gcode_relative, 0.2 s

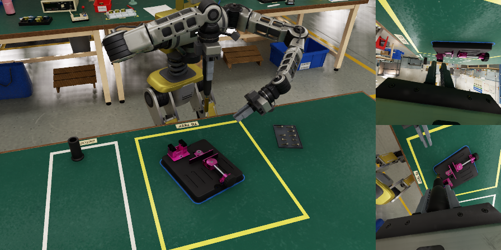R 362 -175 329, 0 1 -100, 92 -38 0, 34. L 397 -42 113, -22 -82 -52, 94 -32 10, 12. Base. Camera 1107 -809 841, -64 48 -60, 60 80 0

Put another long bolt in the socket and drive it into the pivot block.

T1 G91 G1 X3.6 Y-37.0 Z-8.3 A0.0 B0.0 C0.0 S24.3
T2 G91 G1 X18.7 Y33.0 Z-11.1 A10.7 B-6.1 C-3.7 S11.5
